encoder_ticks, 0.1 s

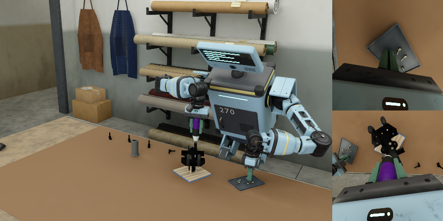R joints 131 17 -86 87 -81 96 -124, 523 -41 229, 2 1 -100, 26 -97 0, 34. L joints 84 48 -65 116 67 -97 -19, 447 224 17, 0 0 -100, 99 16 0, 4. Torso joints 362. Base. Camera 1859 638 822, -80 -51 -31, -54 84 2
3535,2243,1065,3042,1126,3143,637,34,3001,2591,1311,3365,2813,944,1828,4,362,0,0,2048

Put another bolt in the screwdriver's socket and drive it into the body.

3531,2245,1064,3045,1122,3139,638,0,3011,2594,1319,3373,2827,931,1832,0,362,0,0,2048
